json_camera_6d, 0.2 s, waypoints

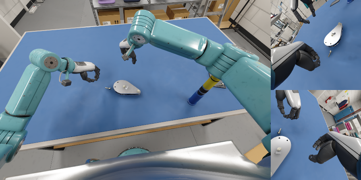R -23 -151 536, 18 45 88, -63 -63 45, 30, tips 15 24 124, 21 69 126, 4 69 126. L -219 -53 566, 0 53 85, -67 63 -39, 5, tips 17 -44 119, 21 -58 122, 4 -69 124. Base. Head -8 58. Camera 1296, 0 -53 -85
{"right": {"position": [-0.023, -0.151, 0.536], "rotation": [-0.752, 0.637, -0.171, -0.635, -0.629, 0.449], "gripper": 0.030, "thumb": [0.015, 0.024, 0.124], "index": [0.021, 0.069, 0.126], "middle": [0.004, 0.069, 0.126]}, "left": {"position": [-0.219, -0.053, 0.566], "rotation": [0.738, 0.571, -0.360, -0.675, 0.626, -0.391], "gripper": 0.005, "thumb": [0.017, -0.044, 0.119], "index": [0.021, -0.058, 0.122], "middle": [0.004, -0.069, 0.124]}, "base": [0.000, 0.000, 0.000], "head": [-0.141, 1.013]}

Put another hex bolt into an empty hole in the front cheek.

{"right": {"position": [0.032, -0.153, 0.548], "rotation": [-0.683, 0.692, -0.234, -0.715, -0.568, 0.408], "gripper": 0.030, "thumb": [0.015, 0.024, 0.124], "index": [0.021, 0.069, 0.126], "middle": [0.004, 0.069, 0.126]}, "left": {"position": [-0.204, -0.049, 0.572], "rotation": [0.809, 0.498, -0.312, -0.588, 0.688, -0.426], "gripper": 0.000, "thumb": [0.018, -0.054, 0.115], "index": [0.020, -0.049, 0.120], "middle": [0.004, -0.059, 0.122]}, "base": [0.000, 0.000, 0.000], "head": [-0.140, 1.013]}
